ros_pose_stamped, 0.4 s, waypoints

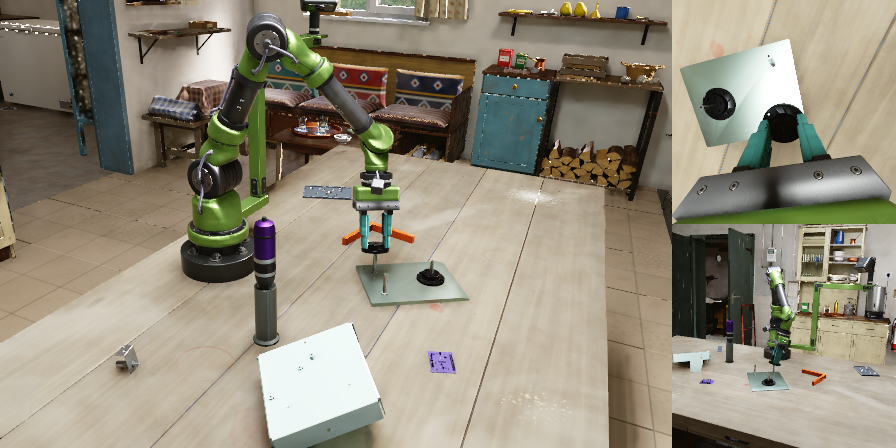R 326 121 842, 13 -20 -97, -85 -53 0, 37. Camera 668 -895 1361, -36 84 -41, 91 41 4
pose: {position: {x: 0.3262, y: 0.1209, z: 0.8423}, orientation: {x: 0.869, y: -0.481, z: 0.106, w: 0.056}}
gripper: {position: 0.0371}

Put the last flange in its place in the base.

pose: {position: {x: 0.3264, y: 0.1190, z: 0.8341}, orientation: {x: 0.868, y: -0.481, z: 0.106, w: 0.056}}
gripper: {position: 0.0331}
